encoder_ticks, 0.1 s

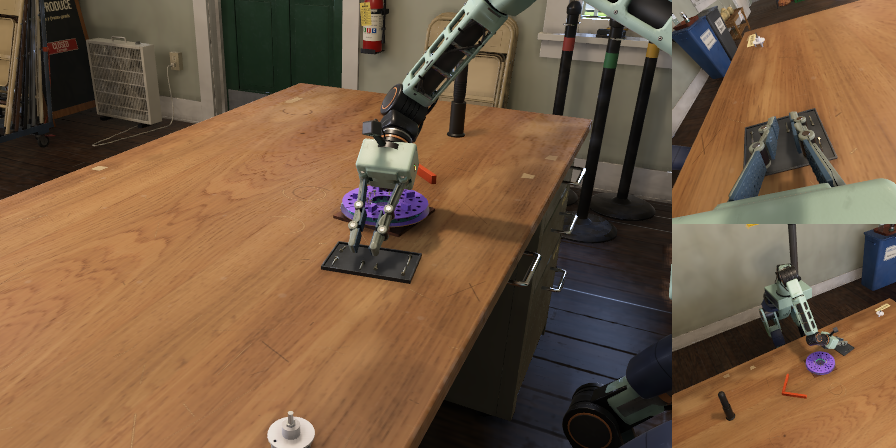R joints 25 61 16 85 40 66 41, 537 91 44, -11 81 -58, 99 14 0, 22. Torso joints 306. Base. Camera 156 946 509, 41 -81 -42, -89 -46 1
2331,2740,2228,3020,2500,2795,2516,22,306,0,0,2048

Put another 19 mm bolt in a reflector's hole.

2331,2743,2229,3021,2501,2792,2515,18,306,0,0,2048
